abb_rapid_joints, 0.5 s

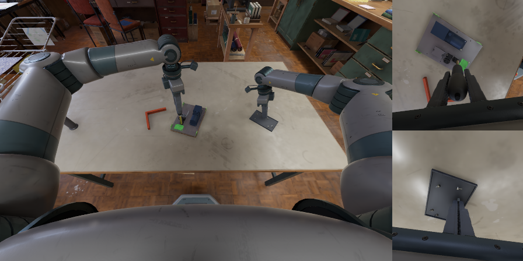R joints 79 39 -101 71 -104 92 -25, 648 -434 19, -21 -35 -91, 87 -50 0, 2. L joints 86 27 -86 103 -94 93 7, 585 84 174, 1 0 -100, -94 -35 -1, 34. Torso joints 694. Base. Head -1 56. Camera 127 -2 646, 55 0 -84, -1 -100 0
T_ROB_R: MoveAbsJ [78.5,39.4,-100.6,71.0,-103.7,92.0,-25.3], vmax, fine, tool0;
T_ROB_R: g_MoveTo 2.5;
T_ROB_L: MoveAbsJ [85.7,26.6,-86.2,103.1,-93.9,92.9,6.8], vmax, fine, tool0;
T_ROB_L: g_MoveTo 34.3;
Set_torso [694.1];
Set_base [0.0,0.0,0.0];
Set_head [-0.5,56.5];

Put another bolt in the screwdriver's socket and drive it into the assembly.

T_ROB_R: g_MoveTo 5.1;
T_ROB_L: MoveAbsJ [85.6,26.6,-86.1,103.1,-93.9,92.8,6.7], vmax, fine, tool0;
T_ROB_L: g_MoveTo 24.4;
Set_base [0.1,0.1,0.0];
Set_head [-0.7,56.5];
